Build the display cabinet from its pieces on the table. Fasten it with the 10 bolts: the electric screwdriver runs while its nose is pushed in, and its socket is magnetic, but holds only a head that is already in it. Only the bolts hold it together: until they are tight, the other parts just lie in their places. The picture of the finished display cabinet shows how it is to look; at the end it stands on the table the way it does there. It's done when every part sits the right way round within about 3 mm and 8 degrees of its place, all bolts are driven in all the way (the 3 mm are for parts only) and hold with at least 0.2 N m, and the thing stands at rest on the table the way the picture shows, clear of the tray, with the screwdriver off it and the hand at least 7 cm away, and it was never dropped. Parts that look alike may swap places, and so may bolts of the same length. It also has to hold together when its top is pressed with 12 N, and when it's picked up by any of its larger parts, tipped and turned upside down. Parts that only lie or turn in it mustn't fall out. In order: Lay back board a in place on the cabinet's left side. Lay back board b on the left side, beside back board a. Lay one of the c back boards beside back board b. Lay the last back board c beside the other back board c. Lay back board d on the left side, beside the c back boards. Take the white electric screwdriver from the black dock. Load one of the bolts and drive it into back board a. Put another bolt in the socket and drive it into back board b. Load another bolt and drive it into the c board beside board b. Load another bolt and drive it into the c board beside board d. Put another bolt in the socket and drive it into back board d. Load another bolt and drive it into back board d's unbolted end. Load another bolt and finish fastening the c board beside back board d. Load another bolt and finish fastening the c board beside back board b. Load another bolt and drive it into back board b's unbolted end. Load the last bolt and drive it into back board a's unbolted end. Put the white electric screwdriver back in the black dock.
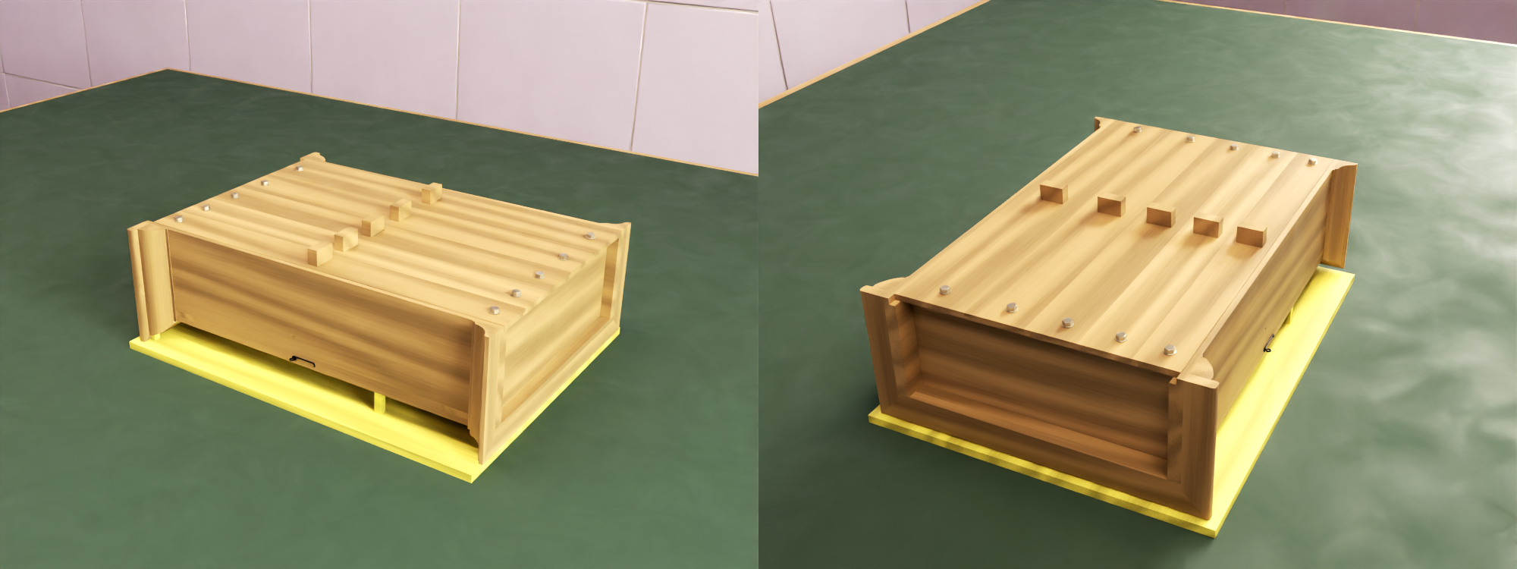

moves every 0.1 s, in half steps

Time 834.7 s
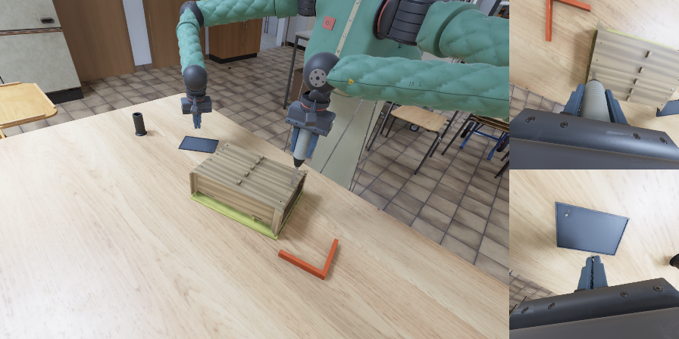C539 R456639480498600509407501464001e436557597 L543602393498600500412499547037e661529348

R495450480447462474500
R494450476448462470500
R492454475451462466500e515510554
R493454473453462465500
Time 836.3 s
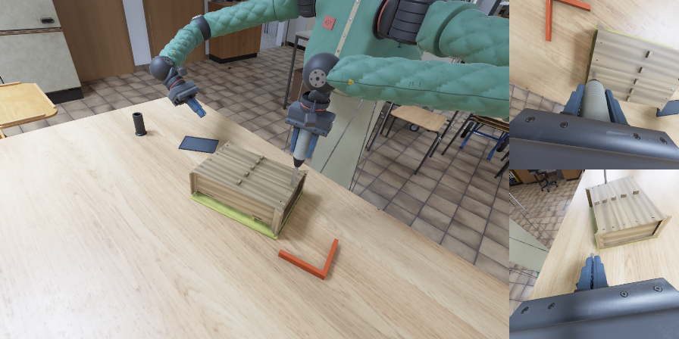C539 R466617464572559462453500412001e443572609 L543603393499600500412499547037e661529348

hold
R501496502
hold
hold
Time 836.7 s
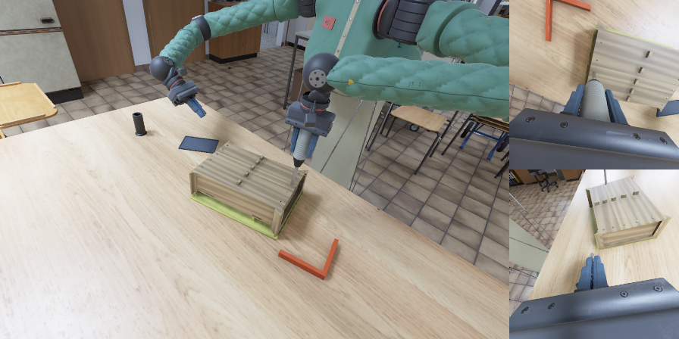C539 R466617464572558462453500412001e443572609 L543603393499600500412499547037e661529348

L502502501
L501504502
L501504502
L501504502
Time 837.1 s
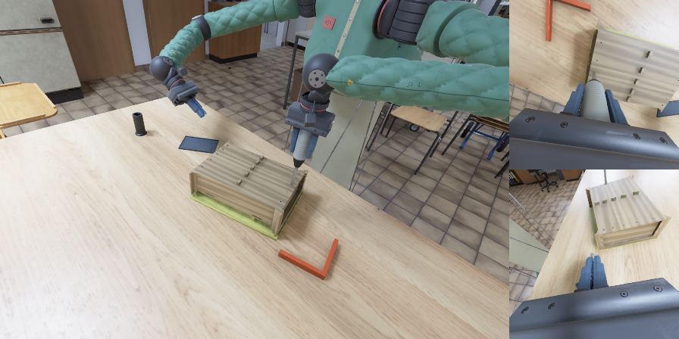C539 R466617464572558462453500412001e443572609 L543603393499600500412499547037e660529348

hold
hold
L502504501
hold
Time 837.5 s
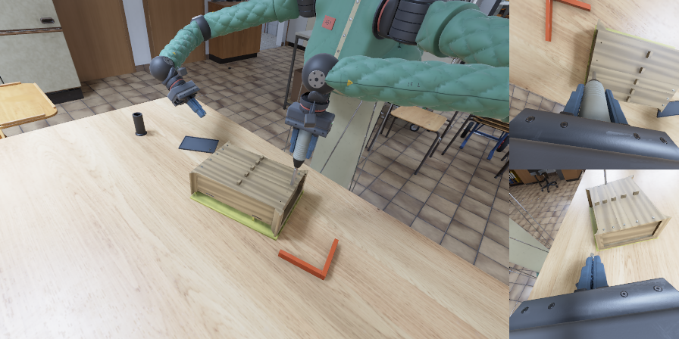C539 R466617464572558462453500412001e443572609 L543603393499600500412499547037e660529348

hold
hold
hold
L502504501
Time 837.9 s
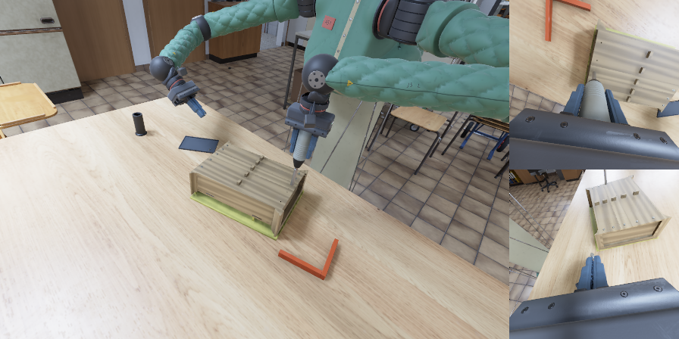C539 R466617464572558462453500412001e443572609 L543603393499600500412499547037e660529348

hold
hold
hold
hold
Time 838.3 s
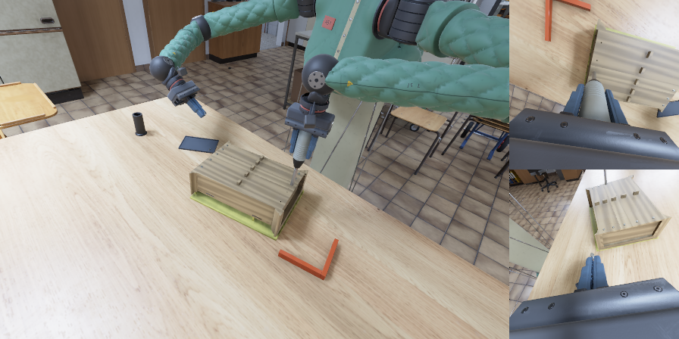C539 R466617464572558462453500412001e443572609 L543604393499600500412499547037e660529348

hold
hold
hold
hold
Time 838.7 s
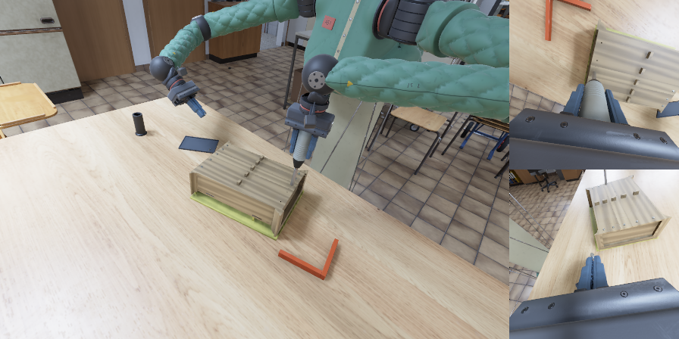C539 R466617464572558462453500412001e443572609 L543604393499600500411499547037e660529348

hold
hold
hold
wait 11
L502490501
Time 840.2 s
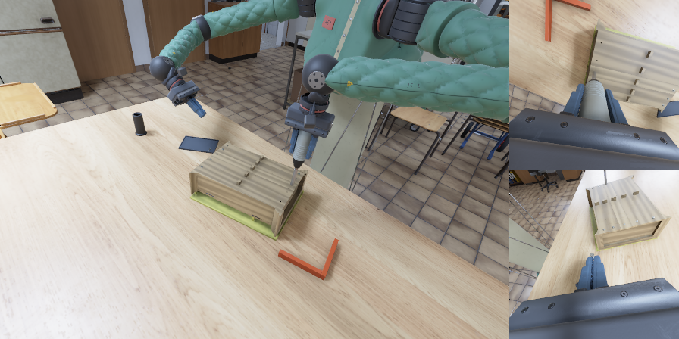C539 R466617464572558462453500412001e443572609 L543604393499600500412499547037e660529348

L501476502
L503460503
L501440504
L492430516e474476495
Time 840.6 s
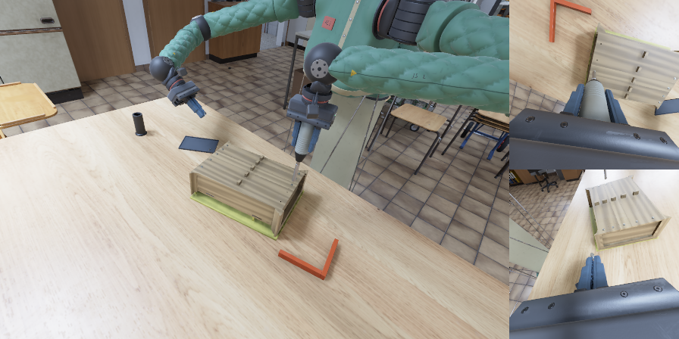C539 R466617463572558462453500412001e443572609 L543596393499600499412499547037e661527348

L478428529
L457446546
L438470560e396490487
L429478566
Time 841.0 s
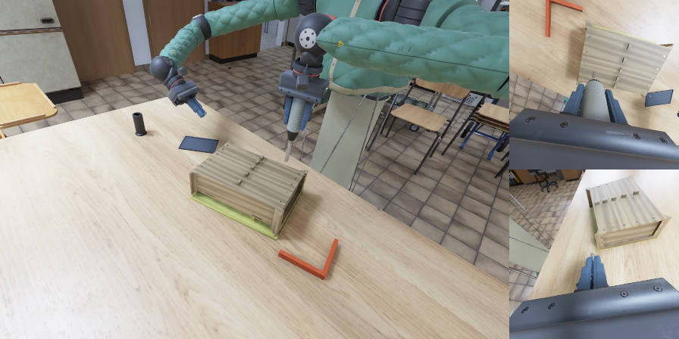C539 R466617464572558462453500412001e443571609 L534585402499600499412500547037e647523346

L431484566
L435484566e388492501
L436480564
L433476565
